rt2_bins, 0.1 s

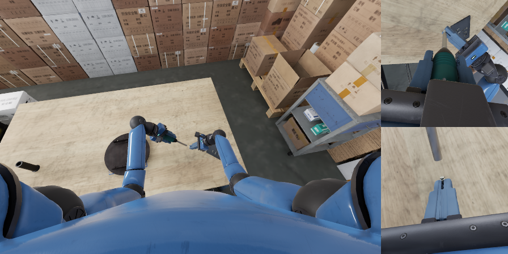R 462 -19 91, 0 69 -73, 100 0 0, 2. L 463 103 227, 0 -62 -78, 48 -69 55, 36. Base. Camera 97 -1 993, 50 -1 -87, -2 -100 0

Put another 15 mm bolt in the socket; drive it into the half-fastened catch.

0 128 128 128 128 128 128 255 128 125 125 128 125 123 183 128 128 128
